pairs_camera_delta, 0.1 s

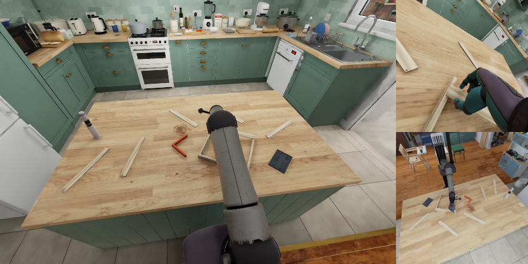R 125 -46 1075, 0 70 71, 33 -67 66, 16, tips 16 25 123, 16 68 124, 7 43 72, -10 40 64, -21 39 58. Base. Camera 790, 0 -70 -71

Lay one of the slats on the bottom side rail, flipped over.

position x=+39 y=+3 z=-16 rotation rx=-0.1 ry=+0.0 rz=+0.1 grip=+10 thumb thumb_x=+0 thumb_y=-7 thumb_z=+1 index index_x=+0 index_y=+8 index_z=+1 middle middle_x=+0 middle_y=+0 middle_z=+2 ring ring_x=+0 ring_y=+0 ring_z=+2 little little_x=+0 little_y=+0 little_z=+1
